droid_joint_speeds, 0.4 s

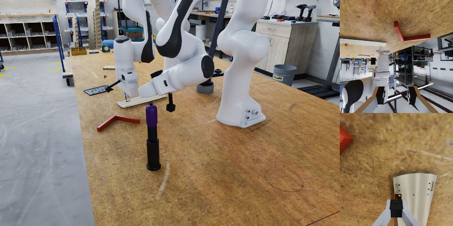R joints 24 35 21 117 -21 32 -129, 472 63 56, -1 1 -100, 15 -99 -1, 0. L joints 1 -10 -12 165 94 55 -153, 428 309 177, 45 -76 -47, 86 51 1, 36. Camera 692 1173 509, -33 -84 -44, -93 37 0

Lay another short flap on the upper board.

[0.03, 0.10, -0.04, -0.04, -0.11, -0.04, -0.06, 1.00, 0.00, 0.00, 0.00, 0.00, 0.00, 0.00, 0.00, 0.55]
